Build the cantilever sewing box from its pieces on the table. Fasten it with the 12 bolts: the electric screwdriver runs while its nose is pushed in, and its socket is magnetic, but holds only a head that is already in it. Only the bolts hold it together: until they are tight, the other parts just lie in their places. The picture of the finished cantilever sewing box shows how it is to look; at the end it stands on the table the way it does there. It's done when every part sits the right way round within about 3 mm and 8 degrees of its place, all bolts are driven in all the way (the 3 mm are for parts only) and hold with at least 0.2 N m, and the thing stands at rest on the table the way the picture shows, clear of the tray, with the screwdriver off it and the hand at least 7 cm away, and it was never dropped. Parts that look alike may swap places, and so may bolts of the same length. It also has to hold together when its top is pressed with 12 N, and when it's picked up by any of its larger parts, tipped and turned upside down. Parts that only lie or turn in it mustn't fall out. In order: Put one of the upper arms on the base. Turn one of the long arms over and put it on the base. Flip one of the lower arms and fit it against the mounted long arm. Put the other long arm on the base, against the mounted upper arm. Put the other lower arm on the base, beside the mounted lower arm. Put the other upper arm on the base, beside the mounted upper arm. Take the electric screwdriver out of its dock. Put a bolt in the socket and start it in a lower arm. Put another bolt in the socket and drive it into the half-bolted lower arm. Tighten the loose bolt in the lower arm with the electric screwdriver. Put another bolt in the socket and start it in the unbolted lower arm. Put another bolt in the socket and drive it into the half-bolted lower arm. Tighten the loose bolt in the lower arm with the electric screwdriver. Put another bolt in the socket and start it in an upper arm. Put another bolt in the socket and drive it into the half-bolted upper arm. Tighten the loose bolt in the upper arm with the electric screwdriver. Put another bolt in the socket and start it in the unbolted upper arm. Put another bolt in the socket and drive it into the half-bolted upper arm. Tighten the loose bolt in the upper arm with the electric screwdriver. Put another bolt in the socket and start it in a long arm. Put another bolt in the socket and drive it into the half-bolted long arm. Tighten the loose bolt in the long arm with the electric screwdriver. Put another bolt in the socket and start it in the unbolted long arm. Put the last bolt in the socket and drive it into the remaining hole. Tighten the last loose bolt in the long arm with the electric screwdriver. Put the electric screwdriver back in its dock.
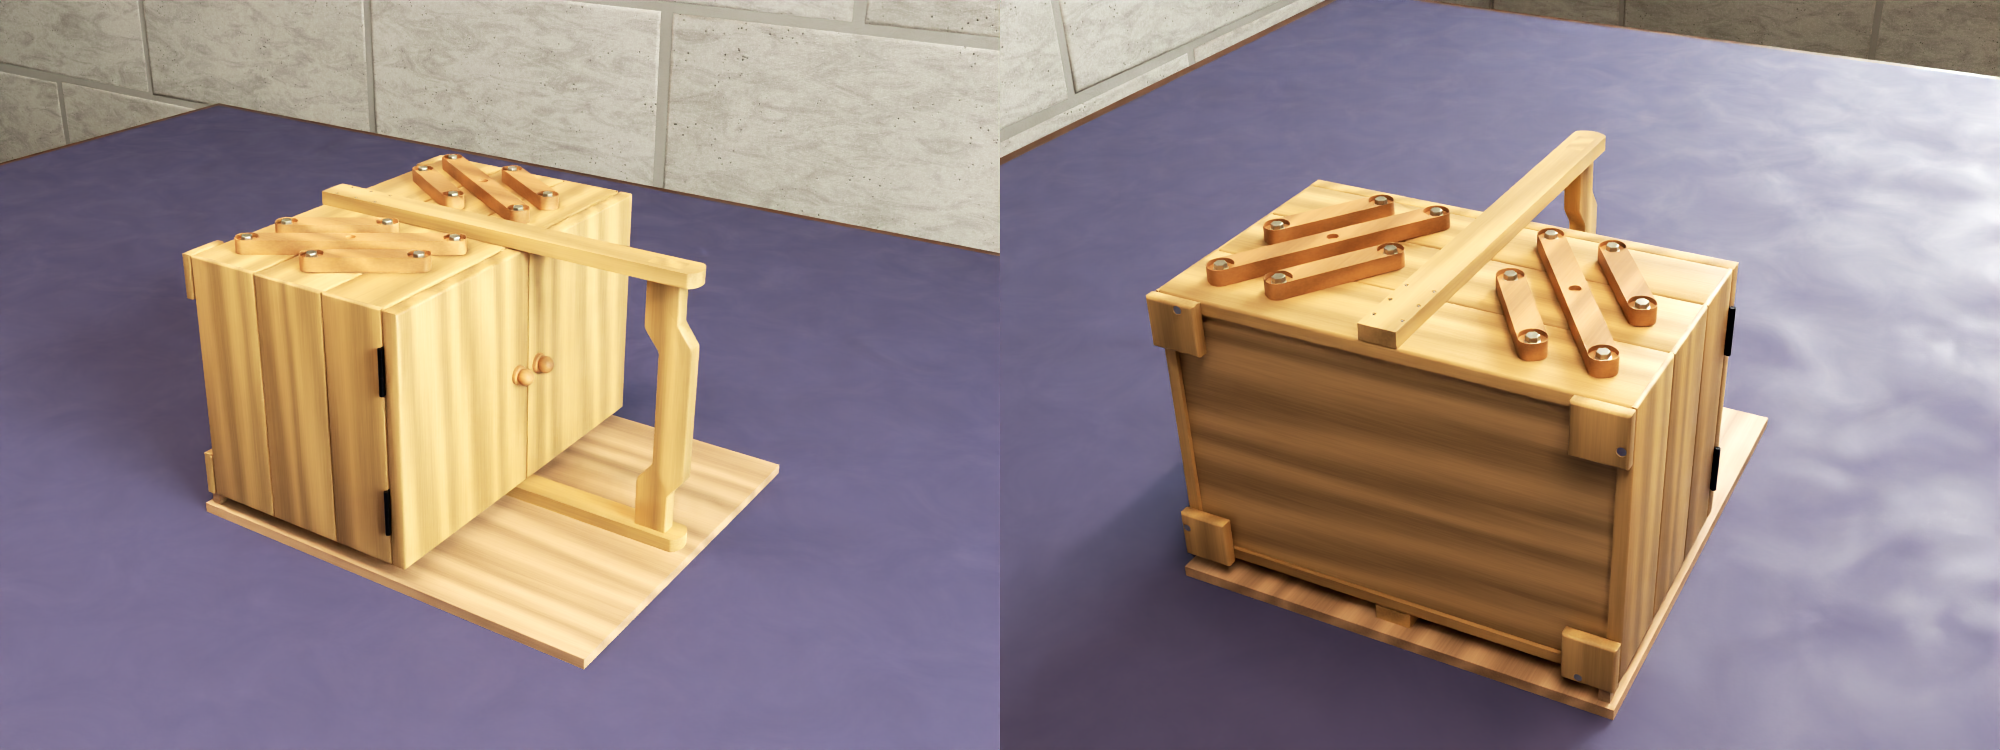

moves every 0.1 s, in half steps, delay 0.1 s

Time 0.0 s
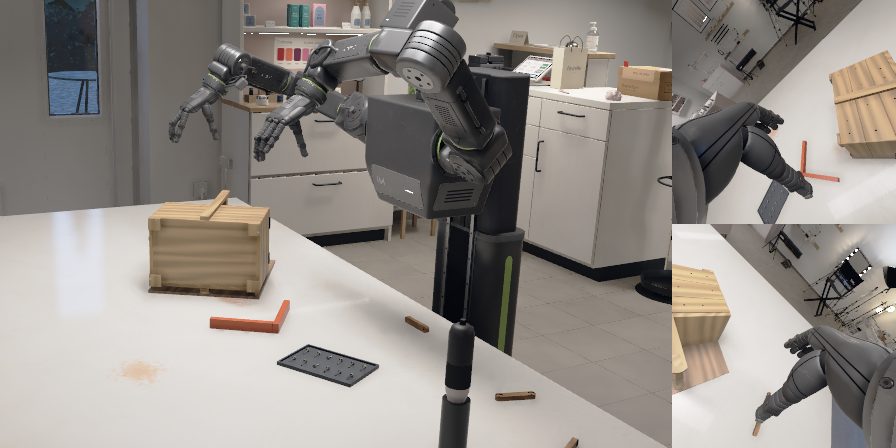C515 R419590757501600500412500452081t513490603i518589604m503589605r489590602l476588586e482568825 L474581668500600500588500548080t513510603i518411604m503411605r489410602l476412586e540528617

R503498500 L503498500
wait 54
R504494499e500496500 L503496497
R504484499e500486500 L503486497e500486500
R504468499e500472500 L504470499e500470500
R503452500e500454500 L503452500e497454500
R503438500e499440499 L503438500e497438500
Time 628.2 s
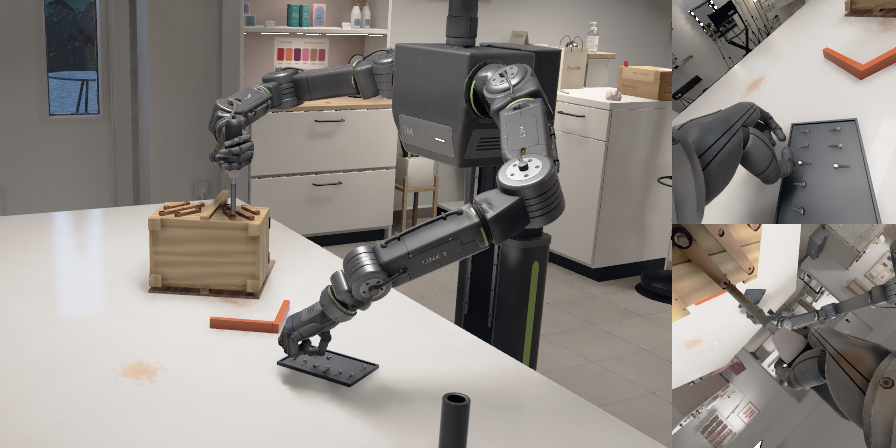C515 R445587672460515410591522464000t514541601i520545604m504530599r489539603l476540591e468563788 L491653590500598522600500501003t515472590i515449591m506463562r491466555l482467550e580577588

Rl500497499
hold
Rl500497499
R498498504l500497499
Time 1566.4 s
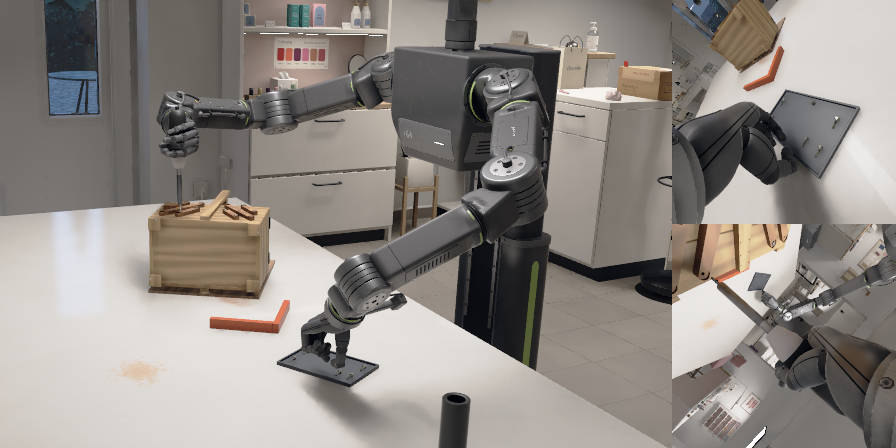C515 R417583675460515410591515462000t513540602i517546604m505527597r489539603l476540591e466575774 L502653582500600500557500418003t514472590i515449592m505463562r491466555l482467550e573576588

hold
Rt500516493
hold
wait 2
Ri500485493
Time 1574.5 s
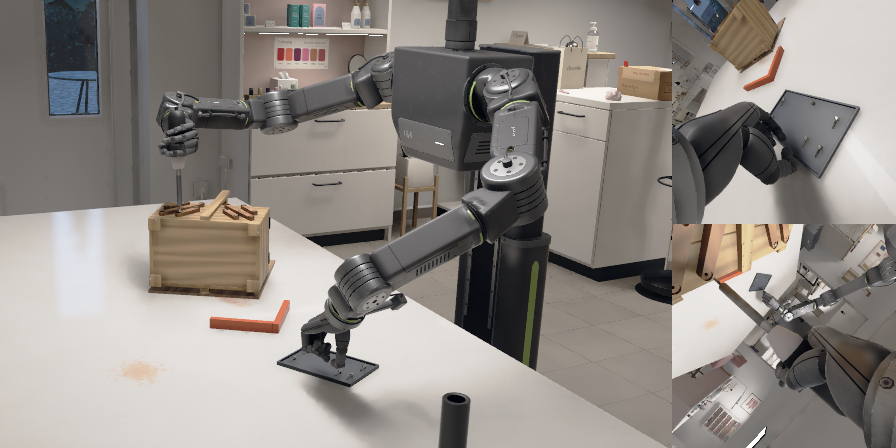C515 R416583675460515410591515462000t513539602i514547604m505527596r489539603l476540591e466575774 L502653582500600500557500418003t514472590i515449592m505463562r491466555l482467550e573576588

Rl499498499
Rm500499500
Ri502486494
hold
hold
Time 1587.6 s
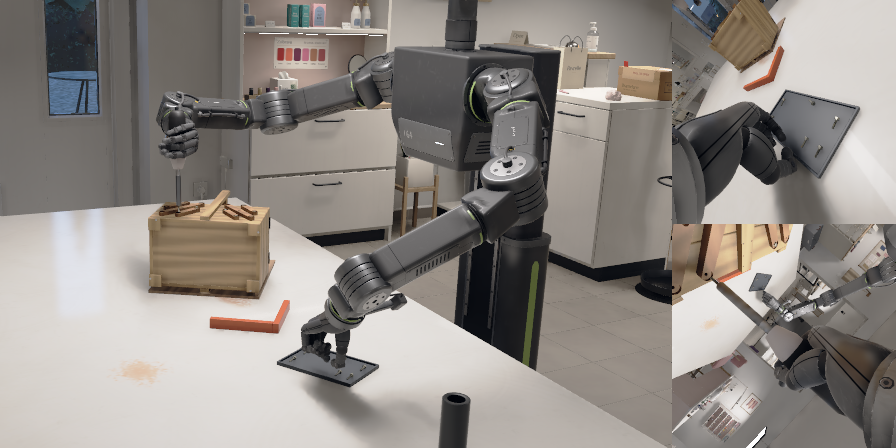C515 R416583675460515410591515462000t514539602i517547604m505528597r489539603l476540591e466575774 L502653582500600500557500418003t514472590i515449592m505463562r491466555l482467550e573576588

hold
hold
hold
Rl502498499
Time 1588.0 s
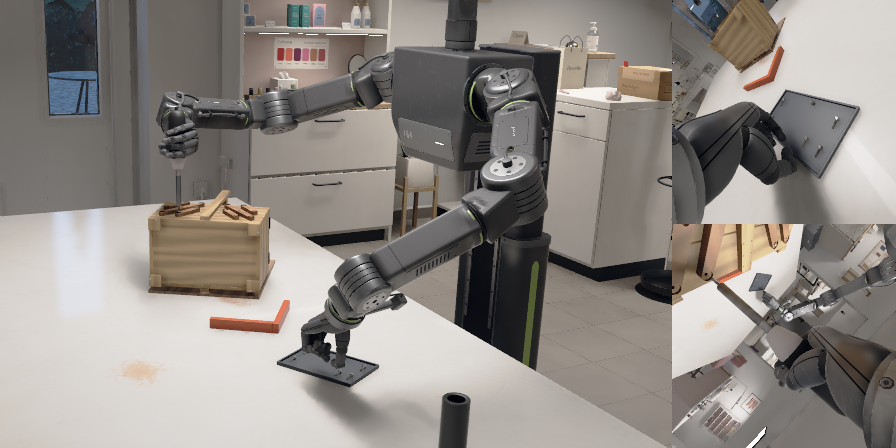C515 R416583675460515410591515462000t514539602i517547604m505528597r489539603l476540591e466575774 L502653582500600500557500418003t514472590i515449592m505463562r491466555l482467550e573576588

hold
hold
hold
hold
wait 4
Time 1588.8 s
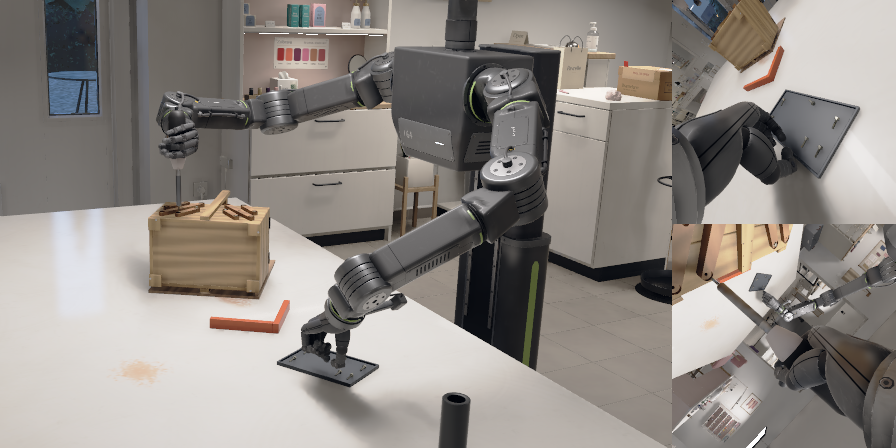C515 R416583675460515410591515462000t514538602i517547604m505528597r489539603l476539591e466575774 L502653582500600500557500418003t514472590i515449592m505463562r491466555l482467550e573576588

Rt498511496
Ri499490496
hold
hold
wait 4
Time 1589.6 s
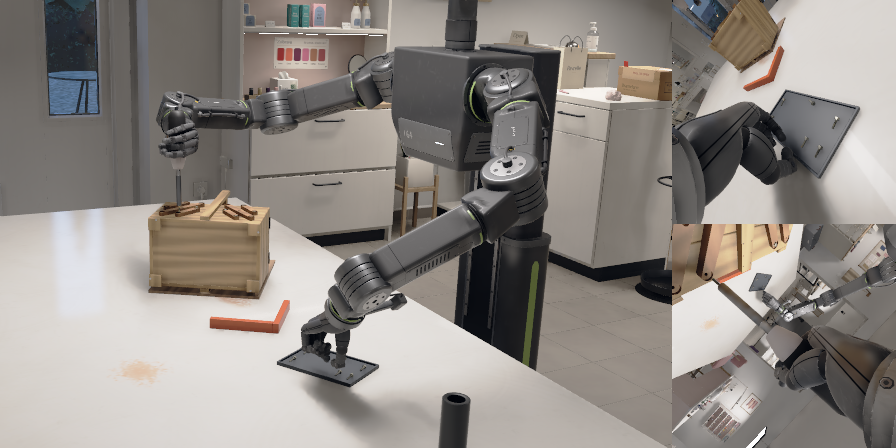C515 R416583675460515410591515462000t513538602i516546604m505528597r489539603l476539591e466575774 L502653582500600500557500418003t514472590i515449592m505463562r491466555l482467550e573576588

hold
hold
hold
hold
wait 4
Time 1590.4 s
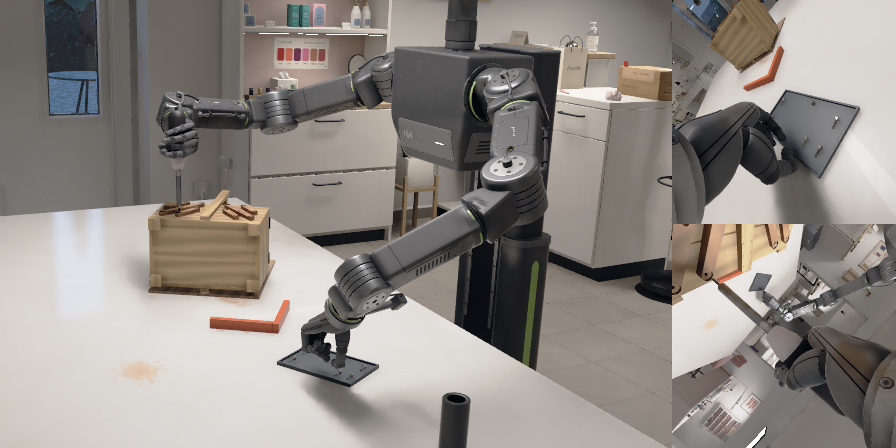C515 R416583675460515410591515462000t513538602i516546604m505528597r489539603l476539591e466575774 L502653582500600500557500418003t514472590i515449592m505463562r491466555l482467550e573576588

hold
hold
hold
hold
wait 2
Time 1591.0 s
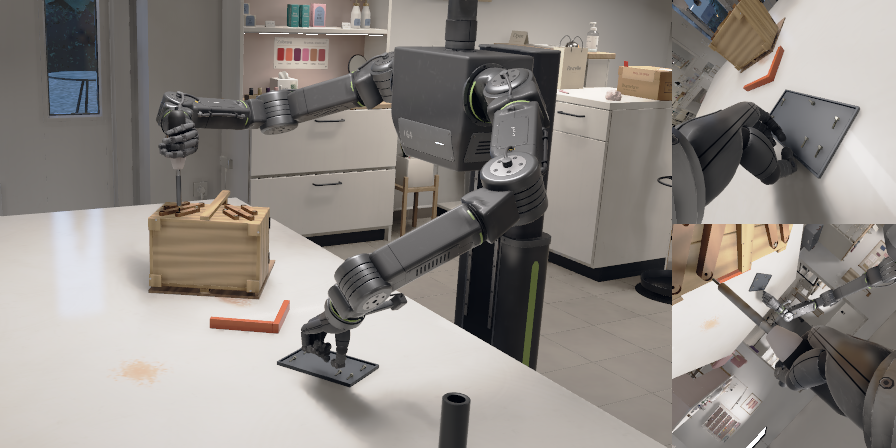C515 R416583675460515410591515462000t513538602i516546604m505528597r489539603l476539591e466575774 L502653582500600500557500418003t514472590i515449592m505463562r491466555l482467550e573576588

hold
hold
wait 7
Rt498512495
Ri500491496
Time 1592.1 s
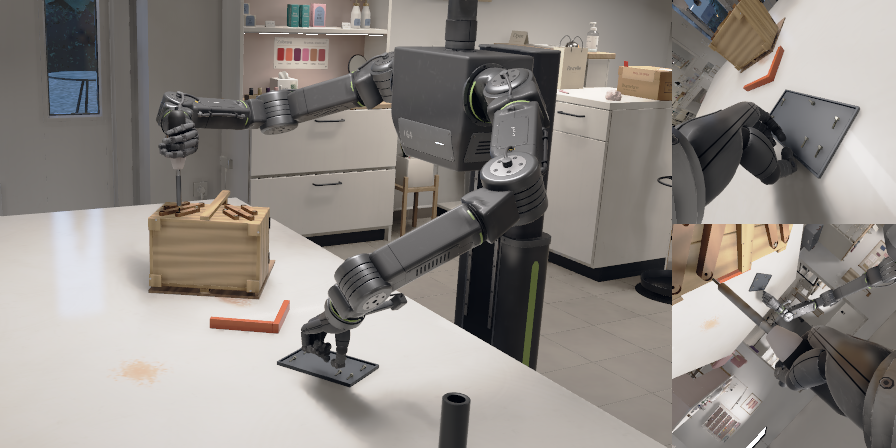C515 R416583675460515410591515462000t513538602i516547604m505528597r489539603l476539591e466575774 L502653582500600500557500418003t514472590i515449592m505463562r491466555l482467550e573576588

hold
Rt498511496
hold
Ri501491497l501499500
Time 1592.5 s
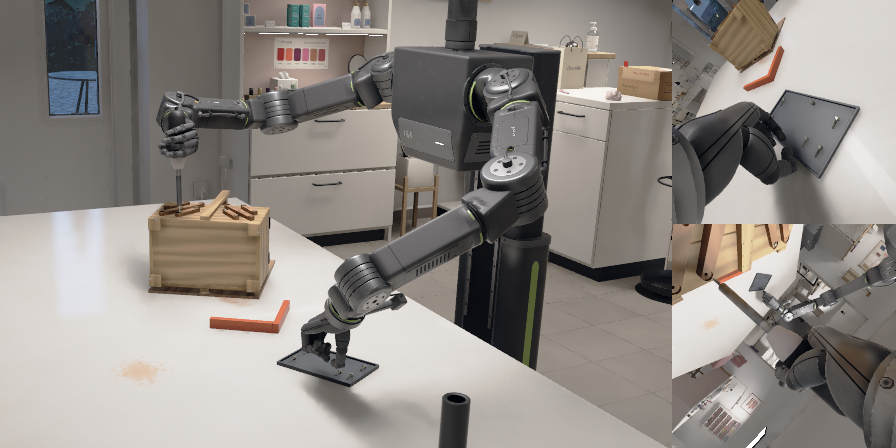C515 R416583675460515410591515462000t513539602i517547604m505528597r489539603l476539591e466575774 L502653582500600500557500418003t514472590i515449592m505463562r491466555l482467550e573576588

hold
Ri500491497
Ri499490497
Rl502498499
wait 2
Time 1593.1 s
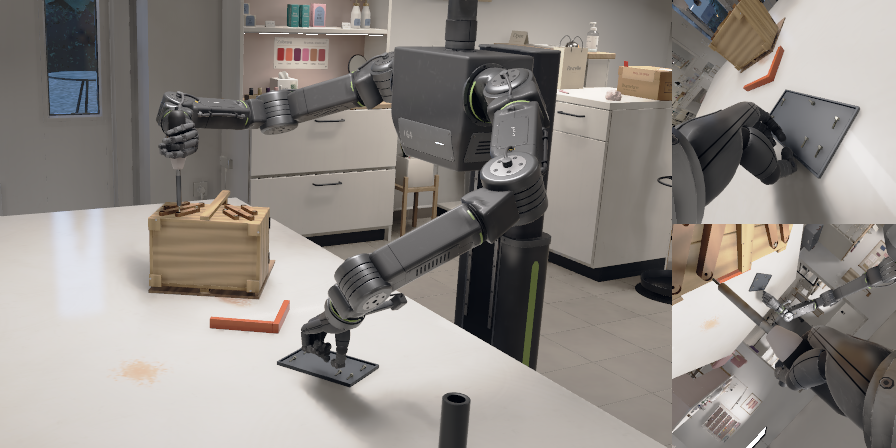C515 R416583675460515410591515462000t513539602i516547604m505528597r489539603l476539591e466575774 L502653582500600500557500418003t514472590i515449592m505463562r491466555l482467550e573576588

Ri500490496
hold
hold
hold
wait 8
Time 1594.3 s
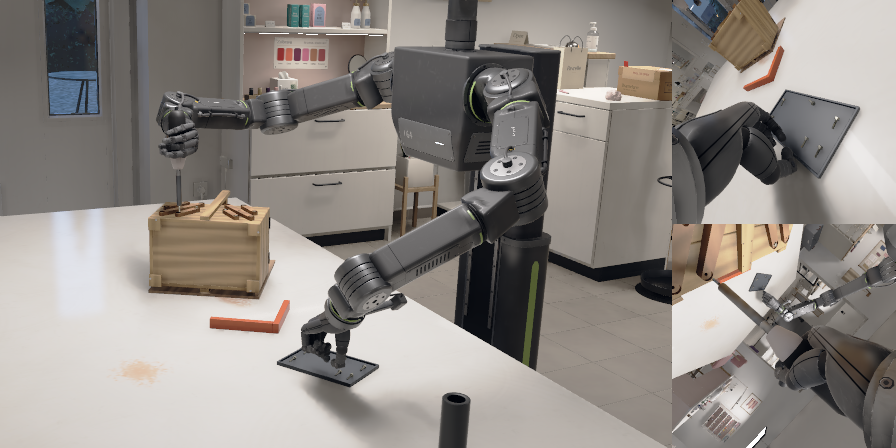C515 R416583675460515410591515462000t513538602i516547604m505528598r489539603l476539591e466575774 L502653582500600500557500418003t514472590i515449592m505463562r491466555l482467550e573576588

hold
Rm500499500
hold
hold
Rt497512495i500491497m500500499
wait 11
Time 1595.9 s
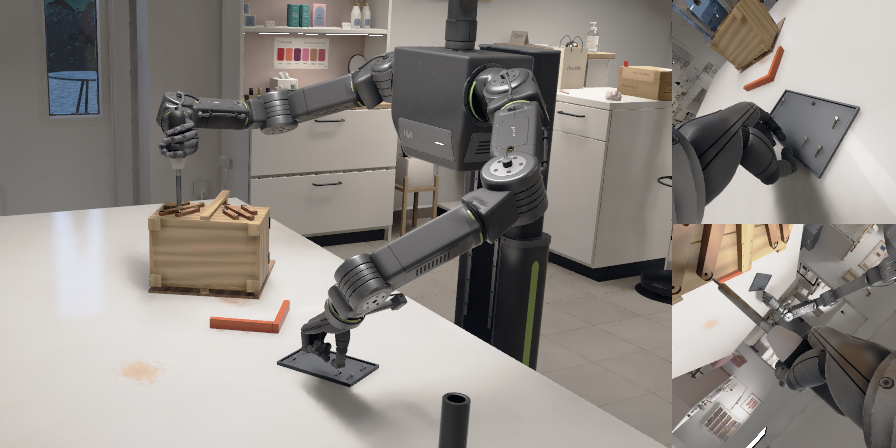C515 R416583675460515410591515462000t513539602i516547604m505528597r489539603l476539591e466575774 L502653582500600500557500418003t514472590i515449592m505463562r491466555l482467550e573576588

hold
Ri500490496
hold
hold
Rt498511496
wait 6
Rt497512495i501491497
hold
Ri500491497
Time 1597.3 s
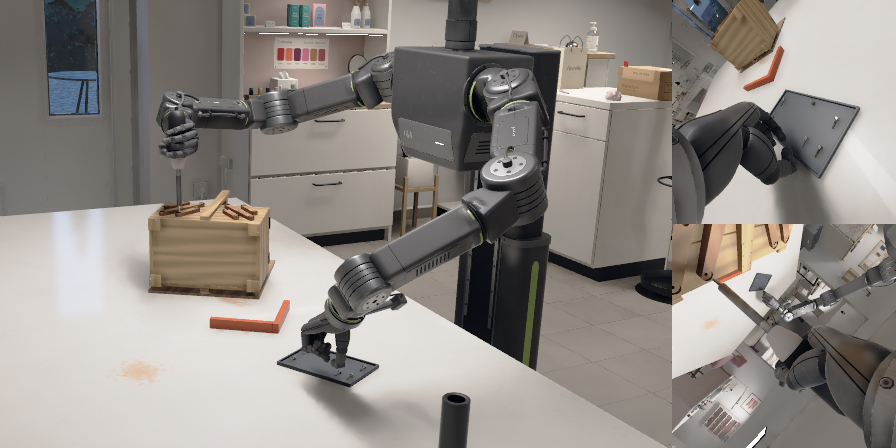C515 R416583675460515410591515462000t513539602i518547604m505528597r489539603l476539591e466575774 L502653582500600500557500418003t514472590i515449592m505463562r491466555l482467550e573576588

Ri499490496
hold
Rt497511496
Ri500491497
Rm500500501
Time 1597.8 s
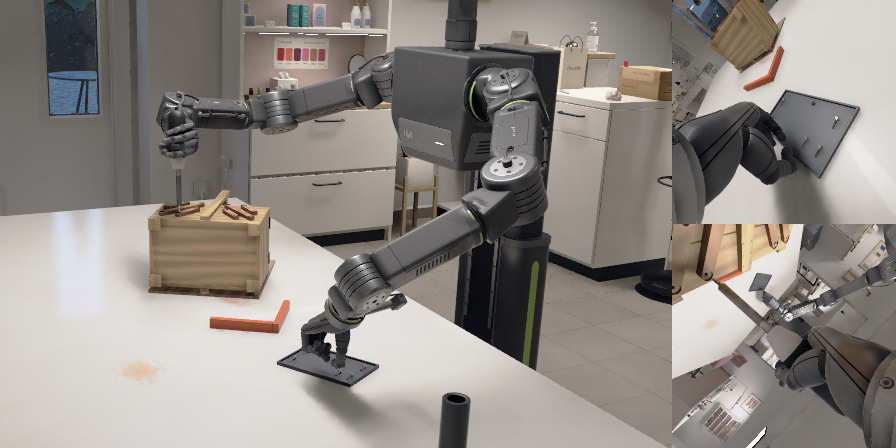C515 R416583675460515410591515462000t513539602i516547604m505528597r489539603l476539591e465575774 L502653582500600500557500418003t514472590i515449592m505463562r491466555l482467550e573576588

hold
hold
hold
Rm500500499
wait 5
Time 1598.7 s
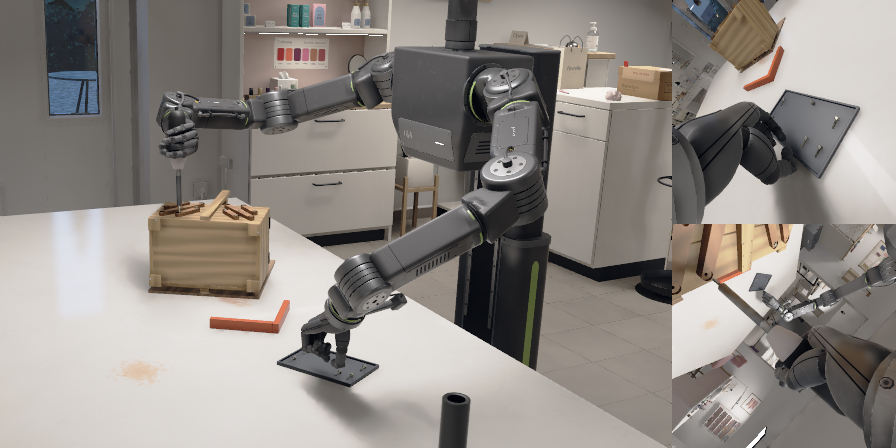C515 R416583675460515410591515462000t513539602i517547604m505528597r489539603l476540591e466575774 L502653582500600500557500418003t514472590i515449592m505463562r491466555l482467550e573576588

Rm500500501
hold
hold
hold
Rm500500499
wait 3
Rm500500501
hold
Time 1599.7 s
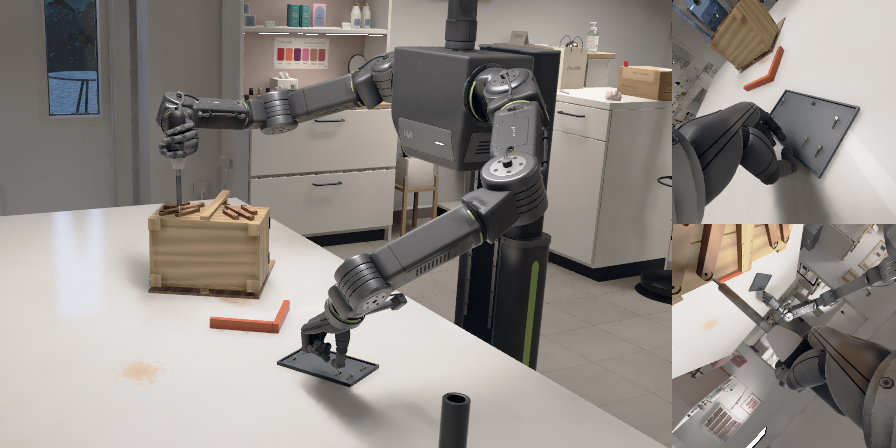C515 R416583675460515410591515462000t513539602i517547604m505528597r489539603l476540591e466575774 L502653582500600500557500418003t514472590i515449592m505463562r491466555l482467550e573576588

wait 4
Rm500500499
hold
hold
hold
Rm500500501
hold
hold
hold
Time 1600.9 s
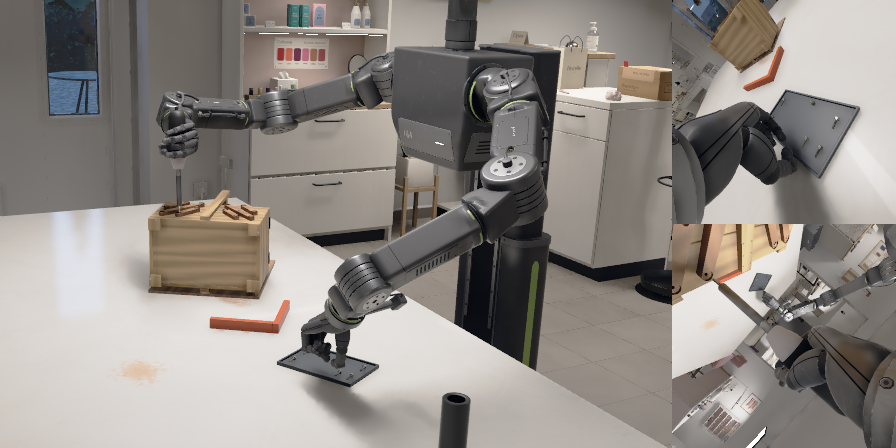C515 R416583675460515410591515462000t513539602i517547604m505528597r489539603l476539591e466575774 L502653582500600500557500418003t514472590i515449592m505463562r491466555l482467550e573576588

hold
hold
hold
Rm500500499
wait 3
Rm500500501
hold
hold
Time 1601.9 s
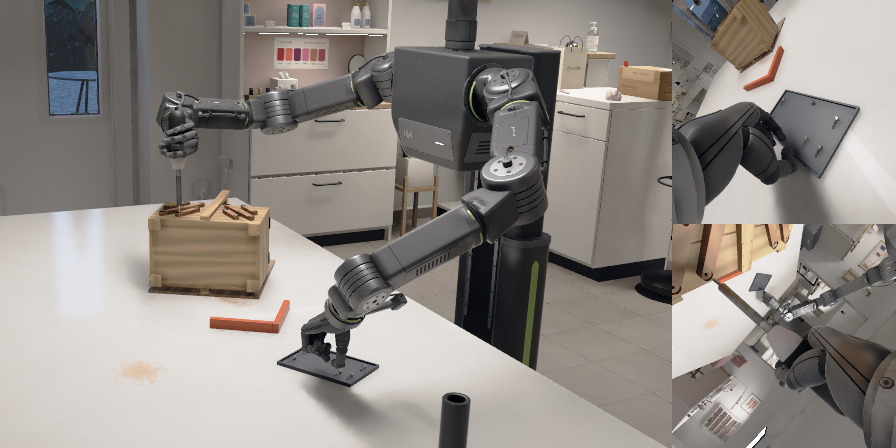C515 R416583675460515410591515462000t513539602i517547604m505528597r489539603l476539591e466575774 L502653582500600500557500418003t514472590i515449592m505463562r491466555l482467550e573576588

hold
hold
hold
hold
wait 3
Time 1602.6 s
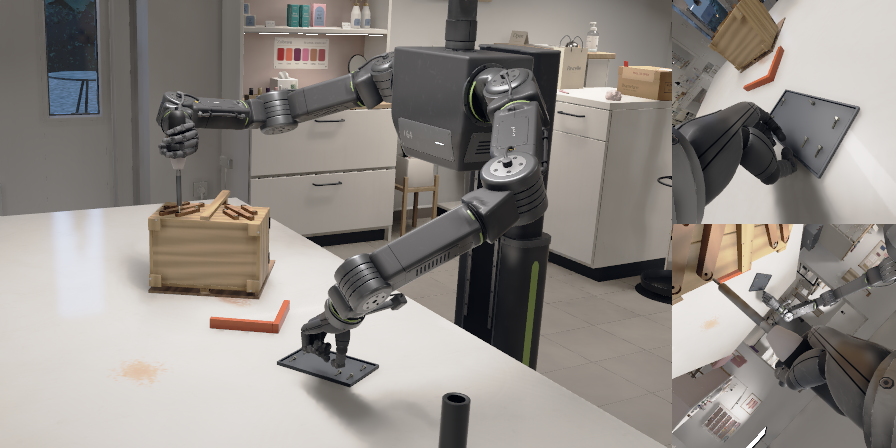C515 R416583675460515410591515462000t513539602i517547604m505528597r489539603l476539591e466575774 L502653582500600500557500418003t514472590i515449592m505463562r491466555l482467550e573576588

Rm500499499
hold
hold
hold
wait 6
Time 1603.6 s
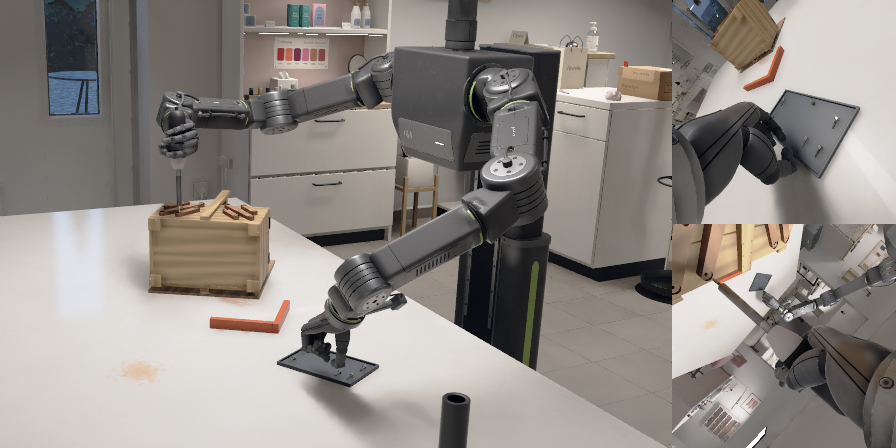C515 R416583675460515410591515462000t513539602i517547604m505528597r489539603l476539591e466575774 L502653582500600500557500418003t514472590i515449592m505463562r491466555l482467550e573576588

hold
hold
Rt497512495
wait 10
Rm500500501
hold
Rl501499499
Rm500500499
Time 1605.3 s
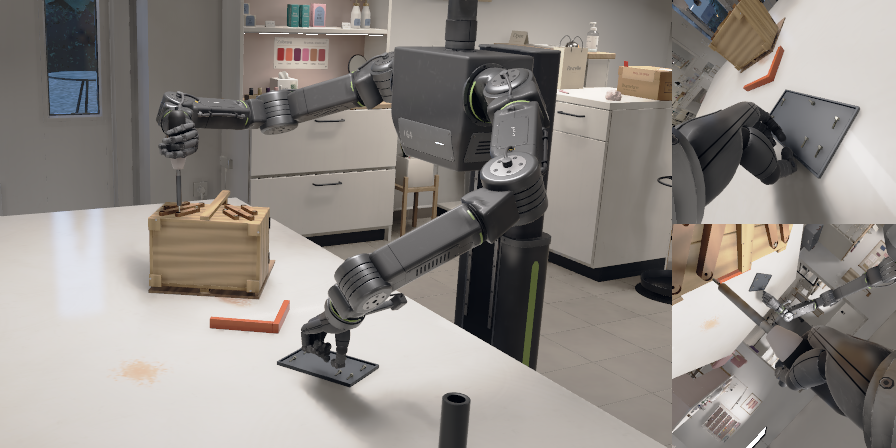C515 R416583675460515410591515462000t513539602i517547604m504528598r489539603l476539591e466575774 L502653582500600500557500418003t514472590i515449592m505463562r491466555l482467550e573576588

hold
hold
Rt497511496l500499500
hold
hold
Ri500491497
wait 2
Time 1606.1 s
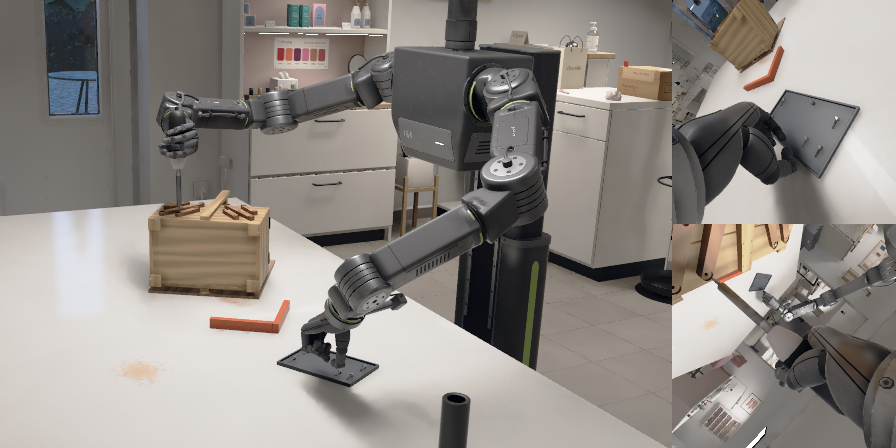C515 R416583675460515410591515462000t513539602i517547604m504528597r489539603l476540591e466575774 L502653582500600500557500418003t514472590i515449592m505463562r491466555l482467550e573576588

hold
hold
hold
hold
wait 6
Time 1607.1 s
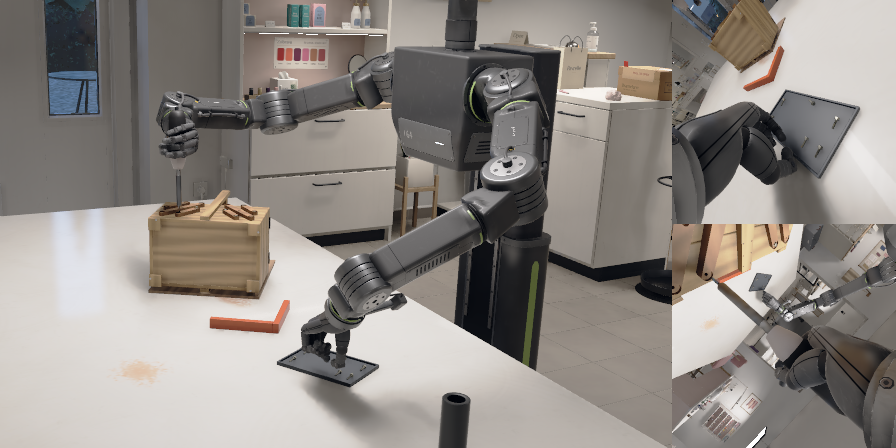C515 R416583675460515410591515462000t513539602i517547604m504528597r489539603l476540591e466575774 L502653582500600500557500418003t514472590i515449592m505463562r491466555l482467550e573576588

hold
hold
hold
hold
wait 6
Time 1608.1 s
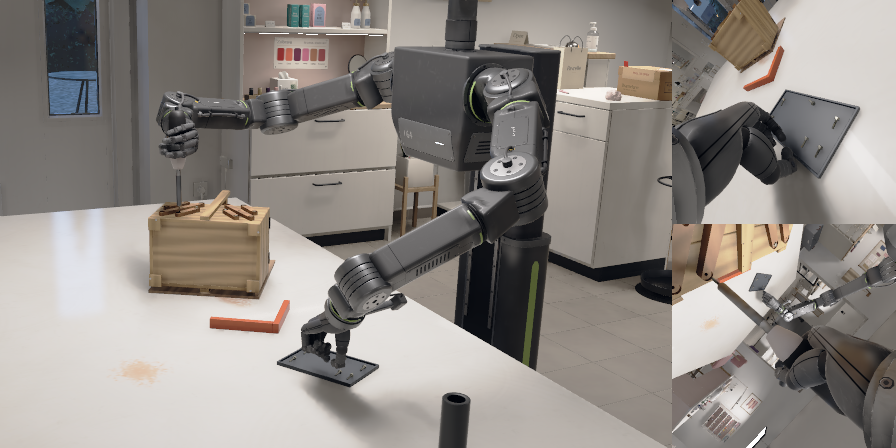C515 R416583675460515410591515462000t513539602i517547604m504528597r489539603l476540591e466575774 L502653582500600500557500418003t514472590i515449592m505463562r491466555l482467550e573576588

hold
Rt498512495
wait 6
R501498504i500490496
R498500507
R497500508
Rt497511496
R501498504
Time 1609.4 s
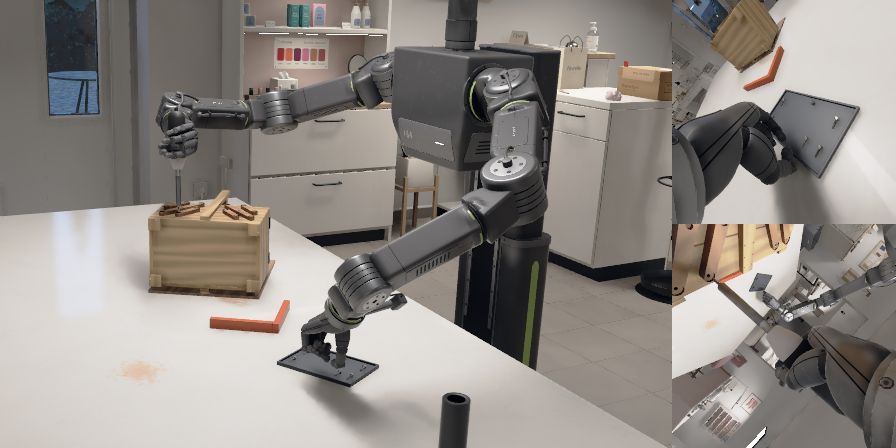C515 R416584675460515410591515462000t513539602i517547604m504528597r489539603l476540591e466575774 L502653582500600500557500418003t514472590i515449592m505463562r491466555l482467550e573576588

hold
Ri500491497
hold
Rl501498500
hold
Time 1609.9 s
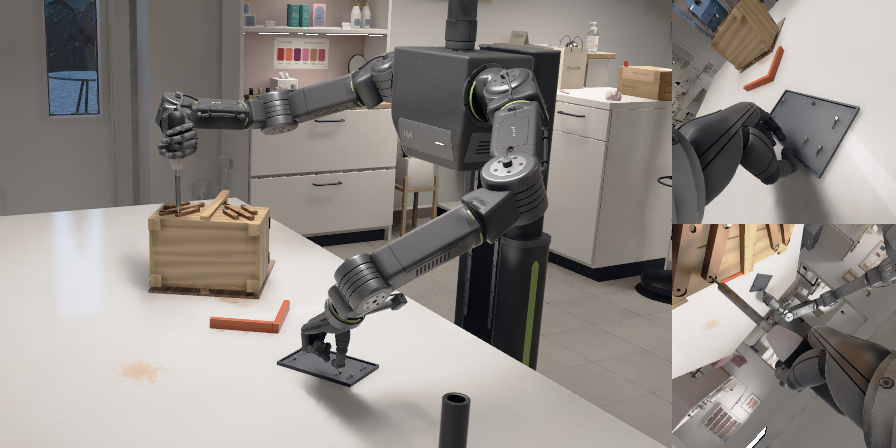C515 R416584676460515410591515462000t513539602i517547604m504528597r489539603l476540591e466575774 L502653582500600500557500418003t514472590i515449592m505463562r491466555l482467550e573576588

hold
Rl502498499
R503500500m500500501
hold
R503502500
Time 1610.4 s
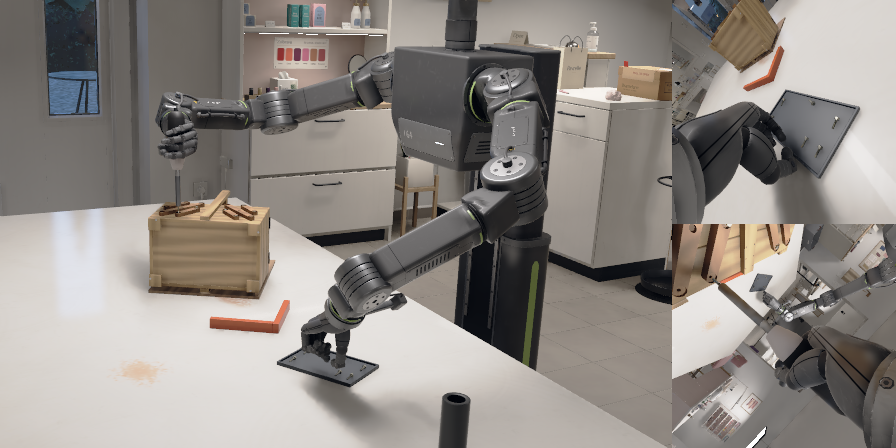C515 R416584675460515410591515462000t513539602i517547604m504528598r489539603l476540591e466576774 L502653582500600500557500418003t514472590i515449592m505463562r491466555l482467550e573576588

hold
Rm500500499
R503500503
hold
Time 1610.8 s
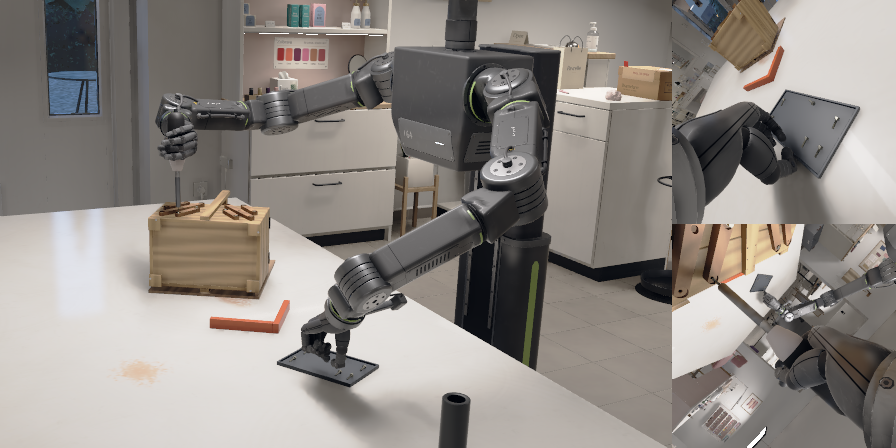C515 R416585675460515410591515462000t513539602i517547604m504528597r489539603l476540591e466576774 L502653582500600500557500418003t514472590i515449592m505463562r491466555l482467550e573576588

R503500503
R503500500m500500501
hold
R501498501
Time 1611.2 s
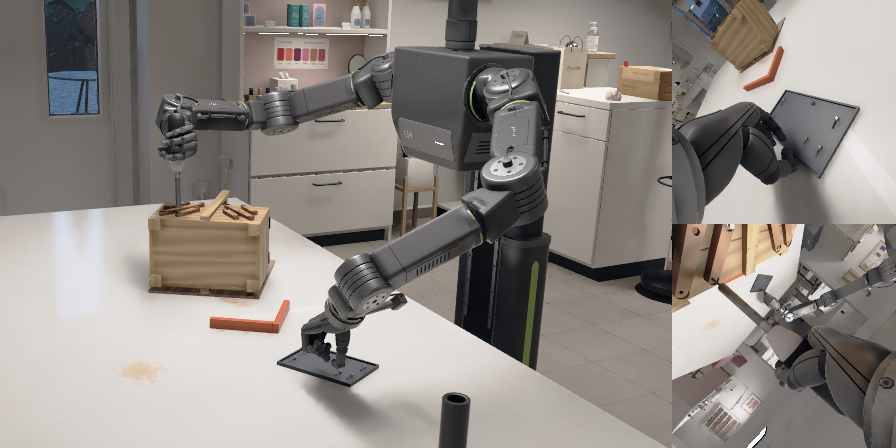C515 R416585675460515410591515462000t513539602i517547604m504528597r489539603l476540591e466576774 L502653582500600500557500418003t514472590i515449592m505463562r491466555l482467550e573576588

hold
Rt498512495
hold
hold
hold
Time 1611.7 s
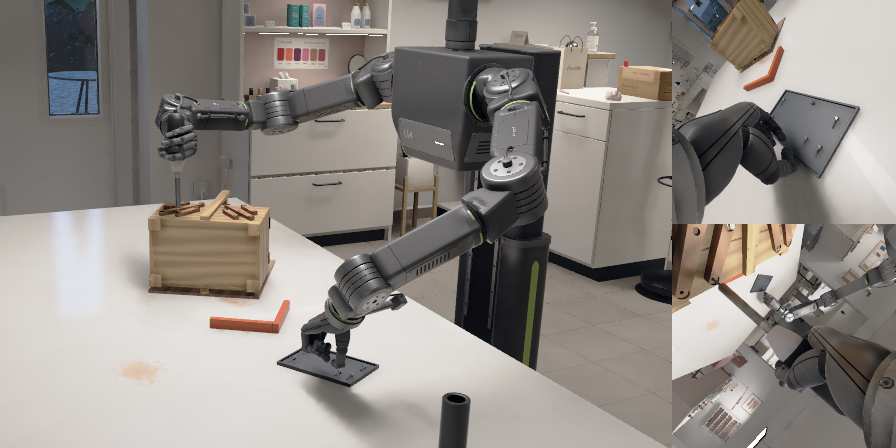C515 R416585675460515410591515462000t513539602i517547604m504528598r489539603l476540591e466576774 L502653582500600500557500418003t514472590i515449592m505463562r491466555l482467550e573576588

Rt497511496
hold
Rm500499499
R504496502
